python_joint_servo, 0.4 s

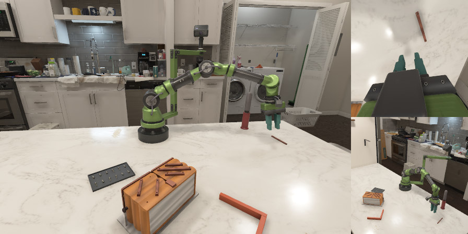R joints -41 57 -20 51 -9 76 -121, 527 313 96, 19 1 -98, 78 60 16, 28. Camera 634 -599 417, -59 74 -33, 78 62 0
arm.servo_j([-0.717, 0.989, -0.344, 0.883, -0.164, 1.332, -2.118])
arm.gripper.move(0.028)

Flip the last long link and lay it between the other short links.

arm.servo_j([-0.786, 1.183, -0.311, 0.620, -0.232, 1.344, -2.164])
